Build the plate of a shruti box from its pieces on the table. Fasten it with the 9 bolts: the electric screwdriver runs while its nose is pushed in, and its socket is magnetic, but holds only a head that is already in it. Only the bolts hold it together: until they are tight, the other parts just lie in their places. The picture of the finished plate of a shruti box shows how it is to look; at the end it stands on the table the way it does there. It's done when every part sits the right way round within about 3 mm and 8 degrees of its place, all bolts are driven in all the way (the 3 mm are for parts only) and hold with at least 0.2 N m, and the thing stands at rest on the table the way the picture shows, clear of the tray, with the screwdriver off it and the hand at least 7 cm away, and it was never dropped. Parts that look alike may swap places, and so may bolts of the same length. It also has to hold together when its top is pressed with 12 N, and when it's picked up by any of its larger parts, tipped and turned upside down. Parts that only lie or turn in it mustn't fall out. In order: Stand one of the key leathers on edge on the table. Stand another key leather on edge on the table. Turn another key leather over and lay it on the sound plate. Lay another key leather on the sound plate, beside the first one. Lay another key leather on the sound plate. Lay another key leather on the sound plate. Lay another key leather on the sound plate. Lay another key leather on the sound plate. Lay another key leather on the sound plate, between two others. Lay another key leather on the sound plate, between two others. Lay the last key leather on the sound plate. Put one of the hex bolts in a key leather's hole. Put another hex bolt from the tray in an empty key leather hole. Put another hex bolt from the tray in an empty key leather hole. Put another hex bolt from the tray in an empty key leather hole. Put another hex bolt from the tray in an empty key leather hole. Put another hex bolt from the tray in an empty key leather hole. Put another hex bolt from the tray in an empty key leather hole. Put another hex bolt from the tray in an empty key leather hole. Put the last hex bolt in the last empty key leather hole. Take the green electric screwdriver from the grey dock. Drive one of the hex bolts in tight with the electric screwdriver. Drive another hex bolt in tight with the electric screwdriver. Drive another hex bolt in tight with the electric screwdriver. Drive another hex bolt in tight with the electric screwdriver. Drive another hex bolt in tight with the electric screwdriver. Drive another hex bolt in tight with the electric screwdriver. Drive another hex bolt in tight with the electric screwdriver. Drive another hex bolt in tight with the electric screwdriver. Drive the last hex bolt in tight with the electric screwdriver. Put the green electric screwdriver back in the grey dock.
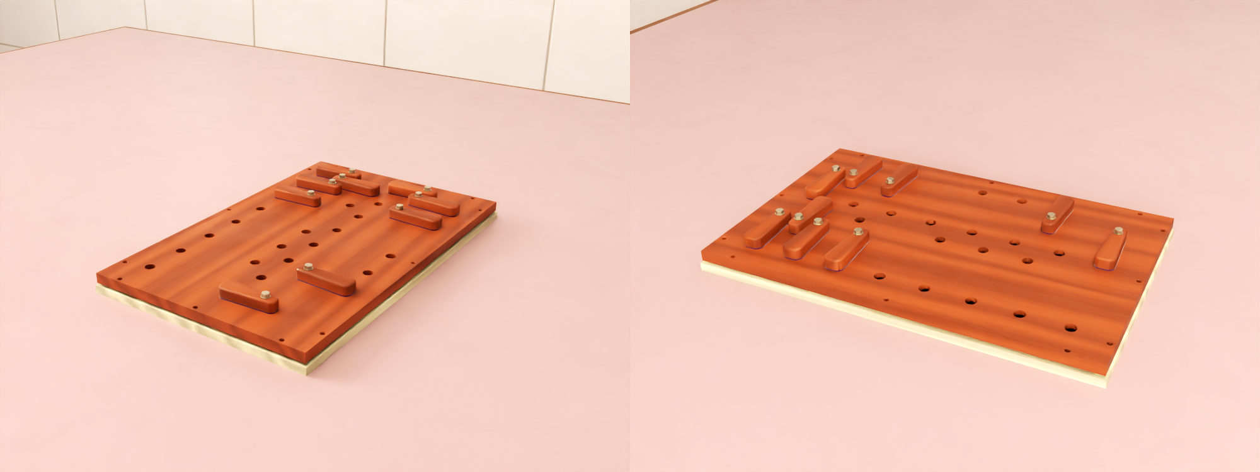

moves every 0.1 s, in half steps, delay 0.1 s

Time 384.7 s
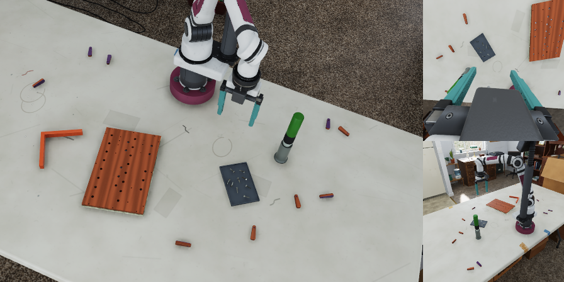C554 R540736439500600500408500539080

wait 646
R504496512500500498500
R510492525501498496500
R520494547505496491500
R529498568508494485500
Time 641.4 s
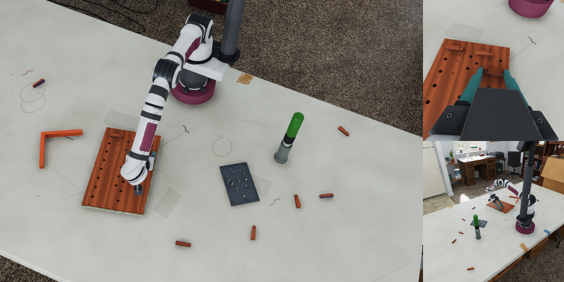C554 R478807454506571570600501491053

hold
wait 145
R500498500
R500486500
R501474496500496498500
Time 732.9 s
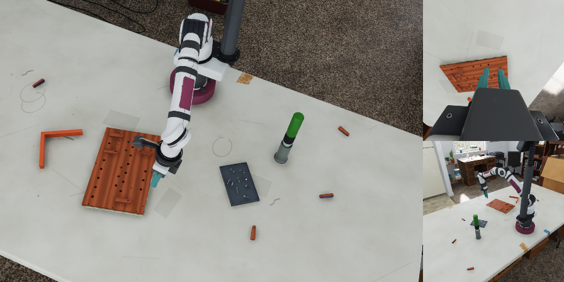C554 R491777410481598506459498409020

R608486501501534492500
R610488502501536492500
R610490504501536492500
R610492506503536491500
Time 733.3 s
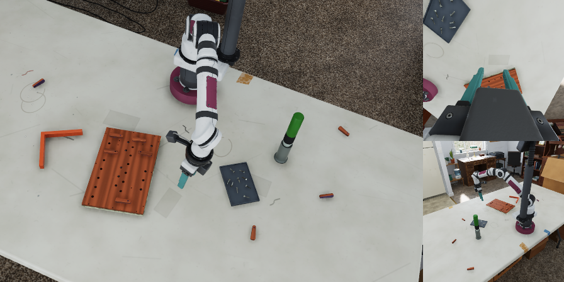C554 R513774410487599510438500421052

R611494508503536491500
R611496510503536491500
R610498514505536493500
R608500519505536493500
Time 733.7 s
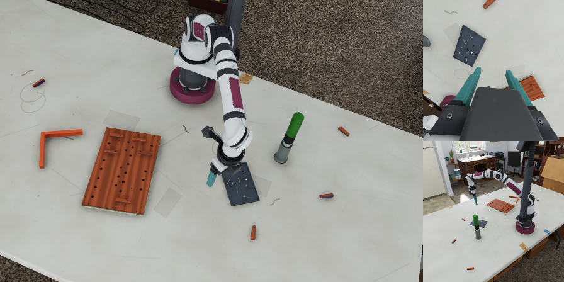C554 R535772412495599513420504440058

R607502523505536493500
R606500529505536493500
R607500533507534493500
R605502537507534495500
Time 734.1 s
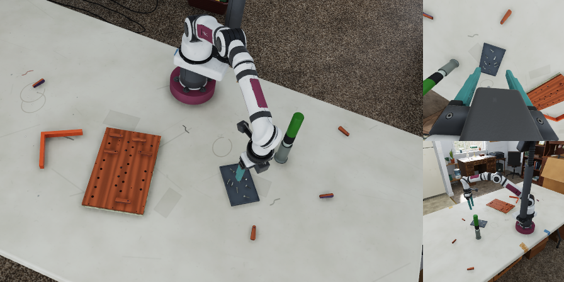C554 R555772416501599517409508459058

R602502542507536495500
R601502546507536495500
R599502551509534494500
R596502555512534496500
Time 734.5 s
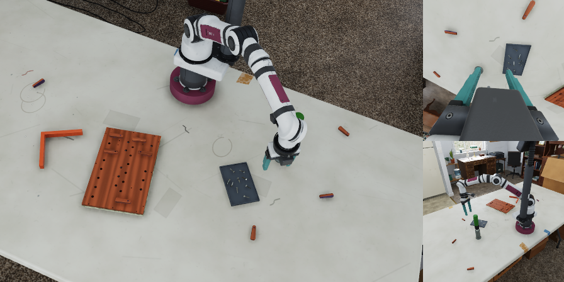C554 R578772426509598520402512486058

R593502558512534496500
R591504560510534496500
R590504564512534496500
R588504567512534496500
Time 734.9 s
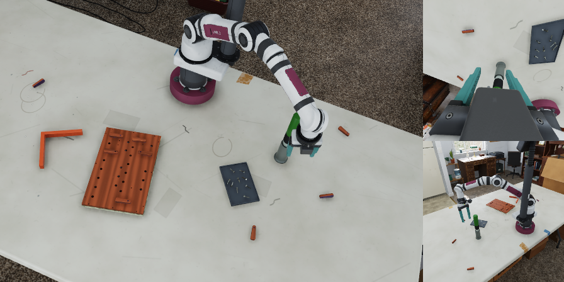C554 R598773438516596524402514511058

R586508569512532496500
R583510574514532498500
R579510574514532498500
R579514574514530498500
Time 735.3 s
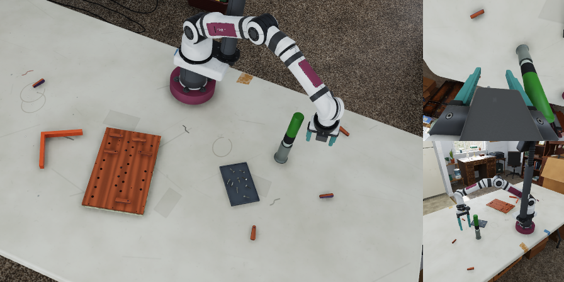C554 R615775453523594527407513535058

R579516574514530498500
R577522575514530498500
R575528575514528498500
R573536573514526500500
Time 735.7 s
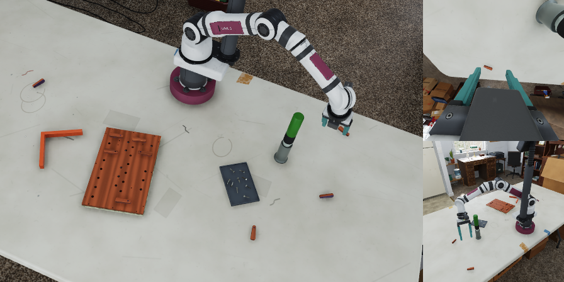C554 R632778469529591530417509555058

R570542572514526500500
R568552566512524498500
R565562560510520498500
R557572550510516498500
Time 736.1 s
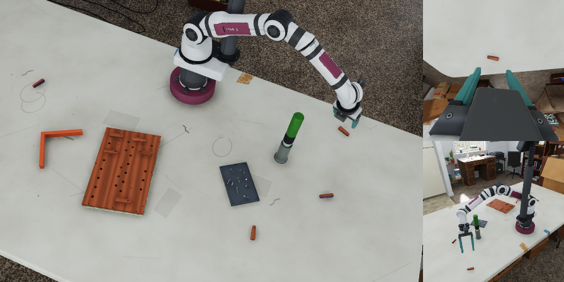C554 R646787483534588532428503569058

R545576537508512499500
R528570524504508497500
R514556510502506498500
R507534503
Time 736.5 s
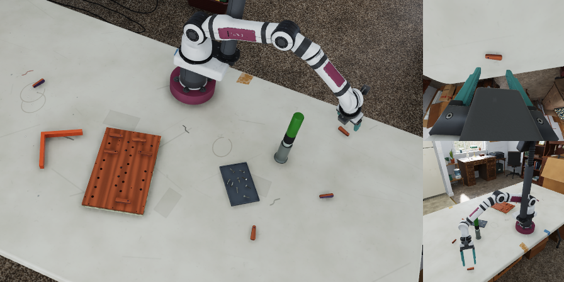C554 R655801492537587533434499575058

R502516500
hold
R500502500
hold
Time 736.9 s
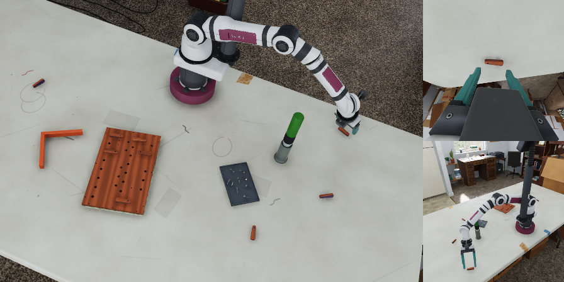C554 R656806492538586533435499576058

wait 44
R500504500
R500512500
R500518500
R498520500
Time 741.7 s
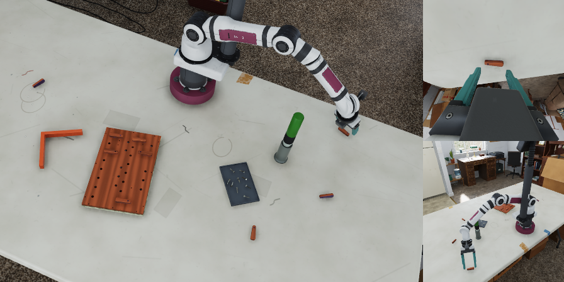C554 R656807492538586533435499576058

R500516498
R500514498
R500512500
R500508500
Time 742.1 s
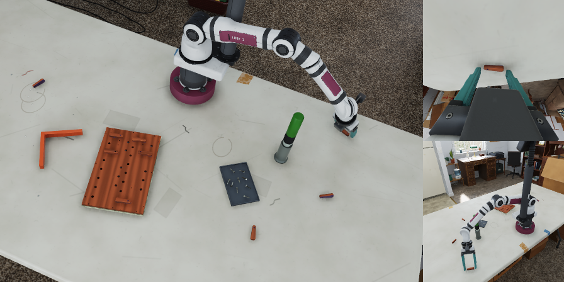C554 R656810492538586533435499576058

hold
hold
R500500500500500500460
R500500500500500500460
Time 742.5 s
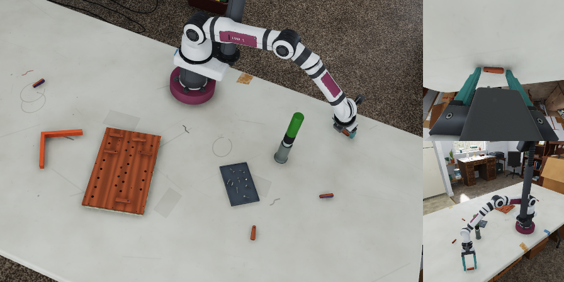C554 R656812492538586533435499576058

R500500500500500500460
R500500500500500500490
R500500500500500500490
R500500500500500500490
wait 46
R500496500
R500480500
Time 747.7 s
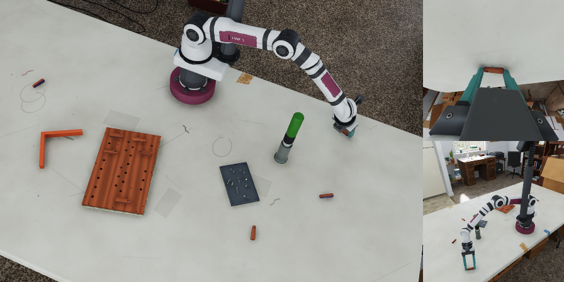C554 R656812492538586533435499576046

R500460498
R497436494500500502500
R494418489500502502500
R488406478501506504500
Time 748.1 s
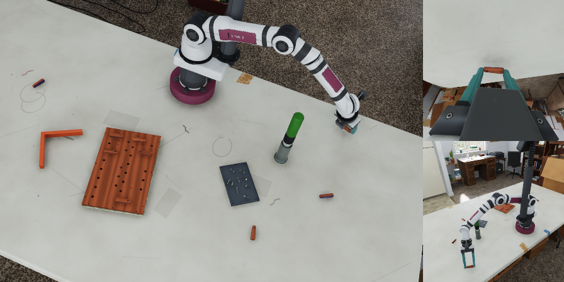C554 R656804492538586533435499576046

R480404467501508506500
R472408454501510508500
R464414443502514510500
R457424434500518510500
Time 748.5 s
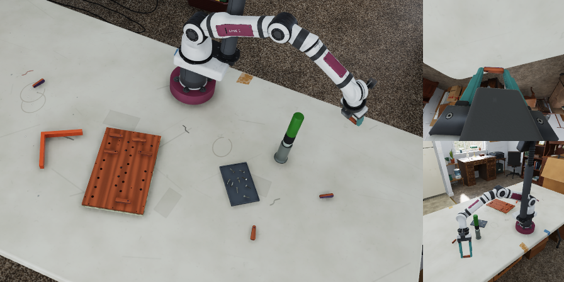C554 R652784485537588531440497580046

R450434429500520512500
R445444426500520512500
R439454423500522512500
R433462424500524512500
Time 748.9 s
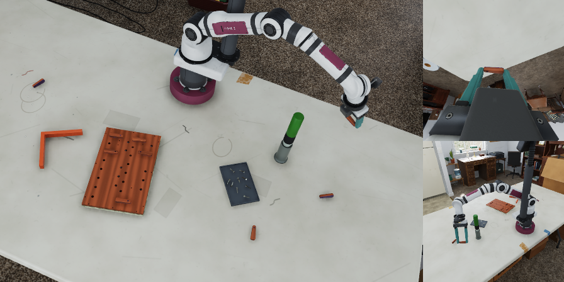C554 R642770471535590526452493587046

R427466425500526512500
R423470425498526512500
R419474428498526512500
R416480431498526512500
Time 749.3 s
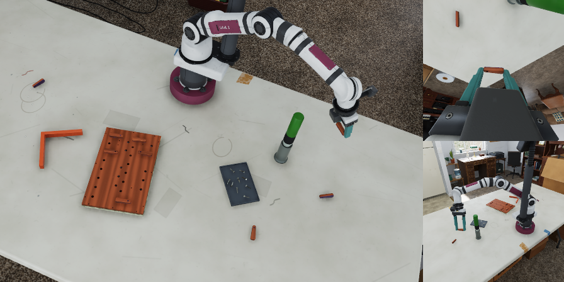C554 R628762455532593520469490595046

R412482433498528512500
R409486438498528512500
R405488442498528511500
R402492445498530511500
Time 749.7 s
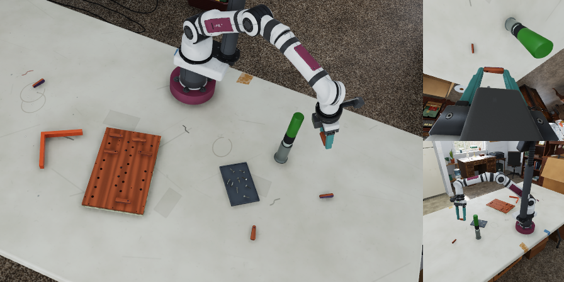C554 R612758443529595514486490599046

R401492449498530511500
R399494452496530511500
R396494456495530509500
R394496461495530509500
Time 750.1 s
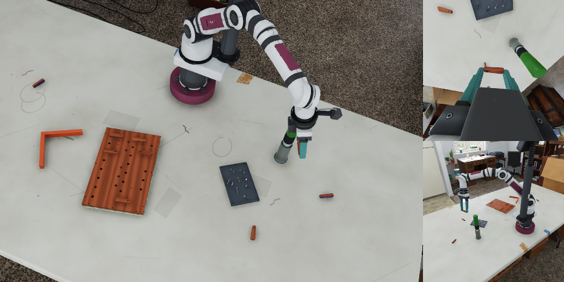C554 R590756430525597505510492599046

R393496465495532509500
R392496473495532509500
R391498479495532507500
R390498486495532507500
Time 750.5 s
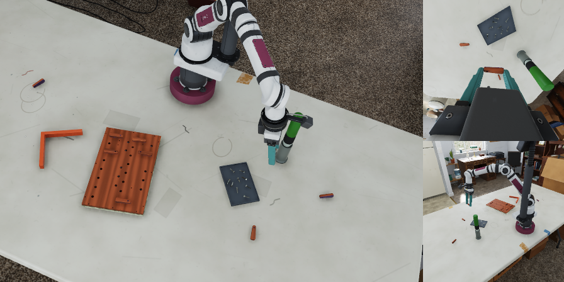C554 R568755423521598497533496594046

R389498490495534507500
R388498496495534505500
R389500500495534505500
R388500506495534505500
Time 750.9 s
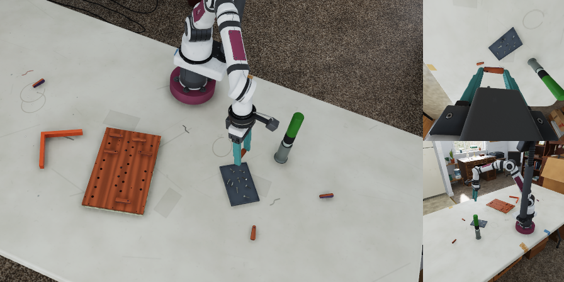C554 R545754421516598489554501584046

R388502512492534503500
R389502518492534503500
R390502524492534503500
R393504530492536501500
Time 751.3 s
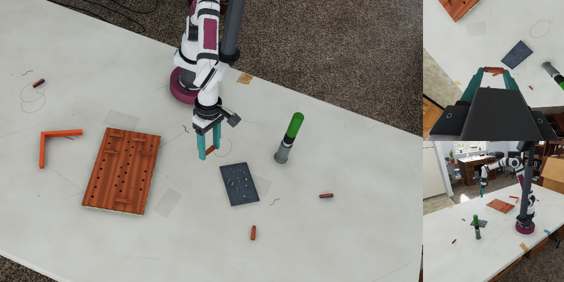C554 R522754423512597480573505568046

R396508535492536499500
R395510541492536499500
R398514547492536499500
R401516553492538499500
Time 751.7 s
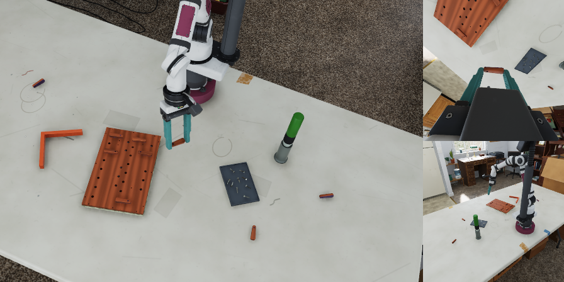C554 R501755430507595471588508548046

R404520556489538498500
R410528559489536496500
R415536563489536496500
R422546567489534496500
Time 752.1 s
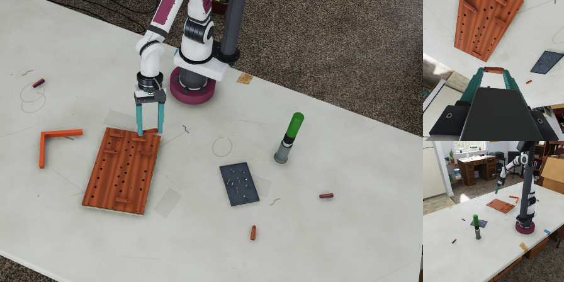C554 R481759441502592462597507523046

R430558568491532495500
R441566562491528495500
R454570554493524495500
R465570544495520497500
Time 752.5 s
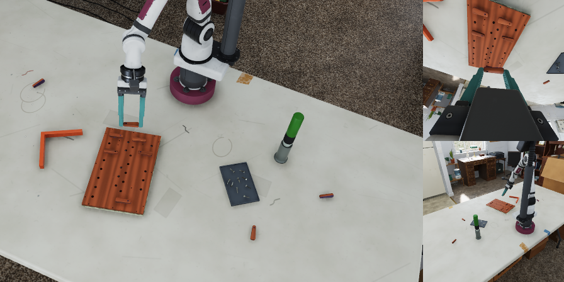C554 R469769452498589455600504503046

R475570534496516499500
R482566527498512498500
R487564522498508498500
R491564518498506500500
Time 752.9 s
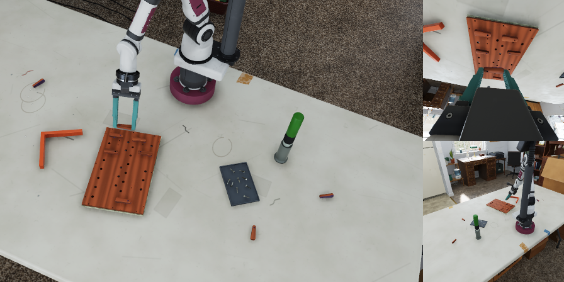C554 R462783460495587451600501490046

R492562513500506500500
R493558509500504500500
R497554507
R499548504
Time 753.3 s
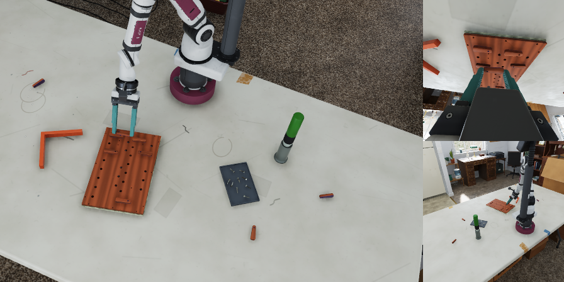C554 R460797463494587450599499486046

R499538504
R498520502
hold
R500500500
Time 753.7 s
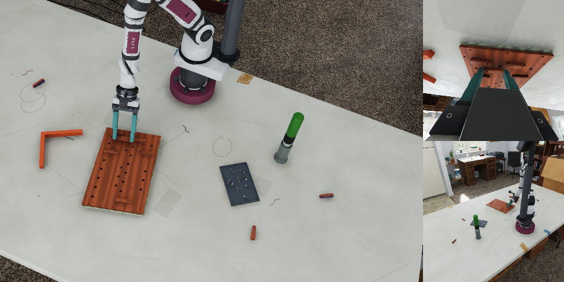C554 R460805464493586450599499486046

hold
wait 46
R500504500
R498508498
R498508498
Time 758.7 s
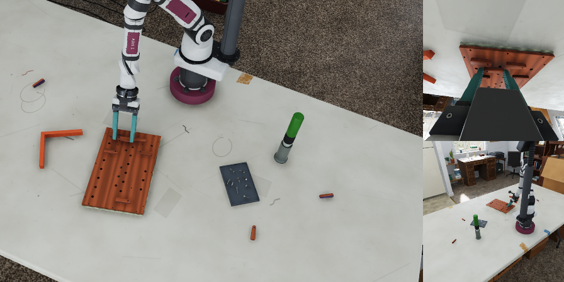C554 R460806464493586450599499485046

R498508498
R500506500
R500504500500502500500
hold
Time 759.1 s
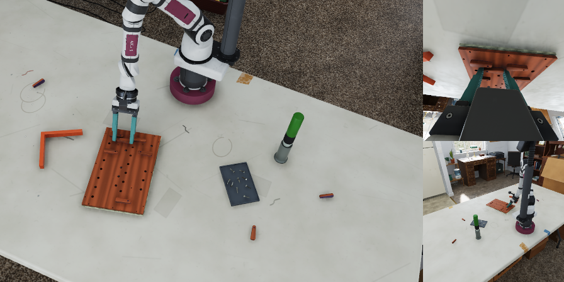C554 R459807464493586450599499485046

R500502500
R502502500
R502502500500500500514
R500502500500500500507
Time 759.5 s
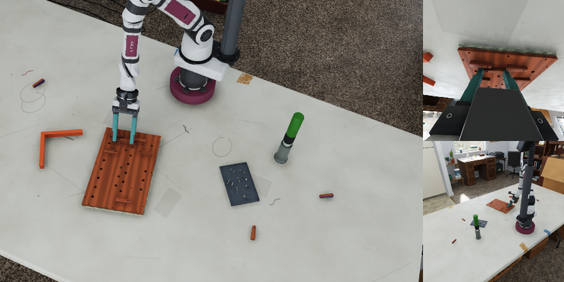C554 R460808464493586450599499485046

hold
hold
hold
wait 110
R500496500
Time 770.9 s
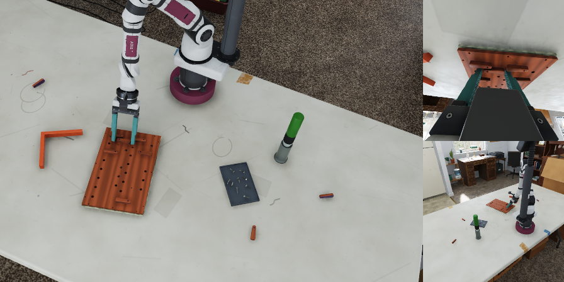C554 R459808464493586450599499485053

R500484500
R505472495498496500500
R519468481494482503500
R533472464493468505500
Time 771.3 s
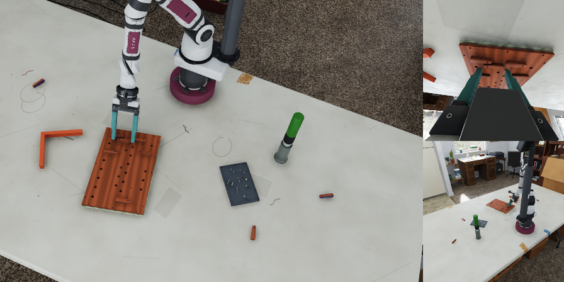C554 R460804463494586449599500487053

R548478448491452508500
R559484438491442506500
R564490435491436506500
R564494435491436506474
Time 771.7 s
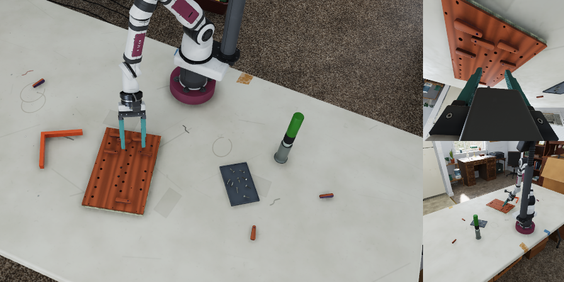C554 R471800452508583445597505522053

R564498435491436506500
R567500436491434508500
R567500440491434510500
R565498441491436510500
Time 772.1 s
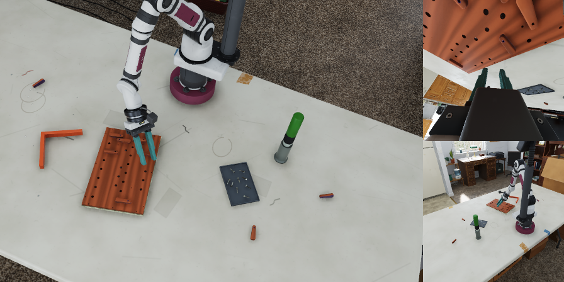C554 R484799439528582450576513563027

R566500443492436511500
R566500445492436513500
R566500445490436514500
R568502444490436516500
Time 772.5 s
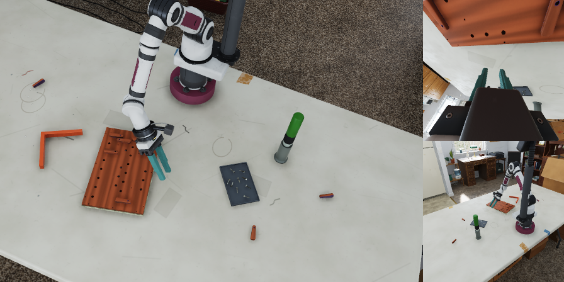C554 R496800429540583460544521587027

R570502444491438518500
R570502446491440520500
R572500446491440522500
R574500445490440524500
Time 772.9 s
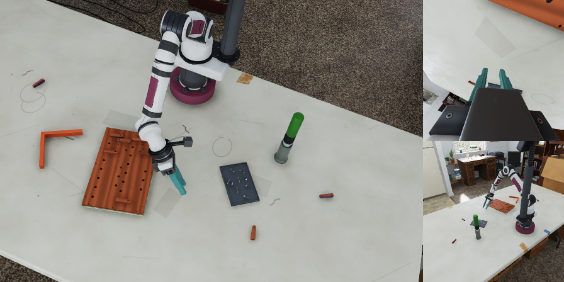C554 R509800418544586475498529596027

R574502447490440524500
R575502449488442526500
R579502451486442529500
R583502450486444529500
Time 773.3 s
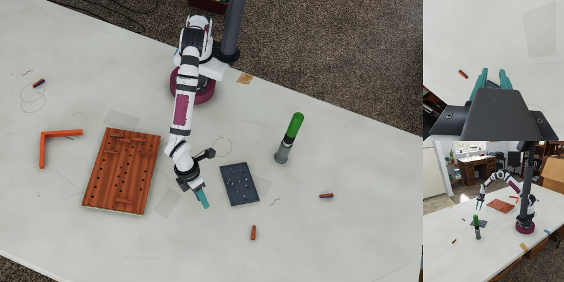C554 R526800405533593488448529580027

R585504450487446531500
R587508449483446533500
R589508451481448535500
R592510453479452536500
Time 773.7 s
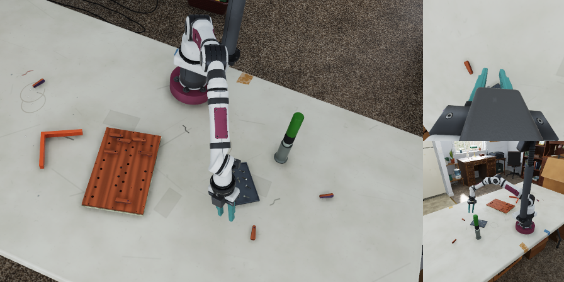C554 R543801395515598488416519550027

R588516455479456534500
R579520463481464530500
R557522475485476521500
R534522484492486511500
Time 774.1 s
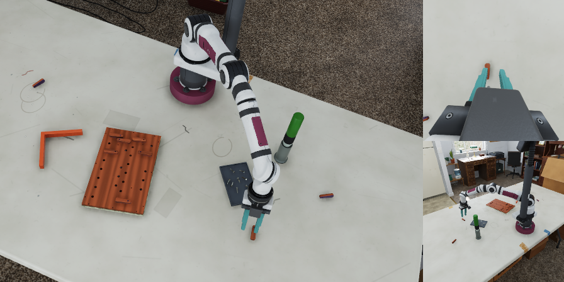C554 R560804386497597478403502523027

R515516491
R506506497498498500500
hold
hold
